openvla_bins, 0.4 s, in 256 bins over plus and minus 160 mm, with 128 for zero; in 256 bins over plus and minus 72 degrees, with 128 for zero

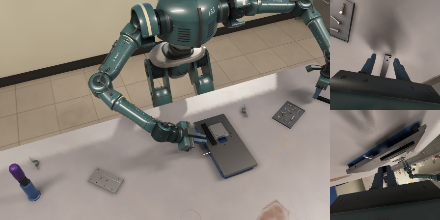R 156 120 1231, 82 18 54, -14 -86 49, 11. L 751 -85 1474, 0 66 75, 53 -64 56, 50. Base. Camera 1091, 0 -66 -75

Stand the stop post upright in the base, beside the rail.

184 129 136 114 136 117 0 128 128 128 128 128 128 115 128 128 128
